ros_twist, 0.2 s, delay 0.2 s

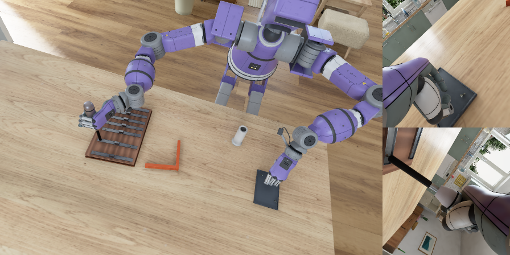R 639 -601 163, 23 -97 -6, 97 23 -5, 0, tips 35 64 102, 20 38 68, 5 37 67, -9 33 62. L 570 150 22, 5 -2 -100, -93 36 -5, 1, tips 18 -35 106, 18 -59 108, 7 -44 74, -10 -40 66. Base. Camera 1077 -156 902, -59 -5 -81, -26 96 13

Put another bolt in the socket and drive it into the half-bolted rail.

right_twist: {linear: {x: -0.003, y: -0.003, z: -0.006}, angular: {x: 0.00, y: 0.00, z: 0.00}}
right_gripper: {position: 0.000}
right_thumb: {thumb_x: 0.000, thumb_y: 0.000, thumb_z: 0.000}
right_index: {index_x: 0.000, index_y: 0.000, index_z: 0.000}
right_middle: {middle_x: 0.000, middle_y: 0.000, middle_z: 0.000}
right_ring: {ring_x: 0.000, ring_y: 0.000, ring_z: 0.000}
left_twist: {linear: {x: 0.000, y: 0.000, z: 0.000}, angular: {x: 0.00, y: 0.00, z: 0.00}}
left_gripper: {position: 0.001}
left_thumb: {thumb_x: 0.000, thumb_y: 0.000, thumb_z: 0.000}
left_index: {index_x: 0.000, index_y: 0.000, index_z: 0.000}
left_middle: {middle_x: 0.000, middle_y: 0.000, middle_z: 0.000}
left_ring: {ring_x: 0.000, ring_y: 0.000, ring_z: 0.000}
cmd_vel: {linear: {x: 0.000, y: 0.000}, angular: {z: 0.00}}
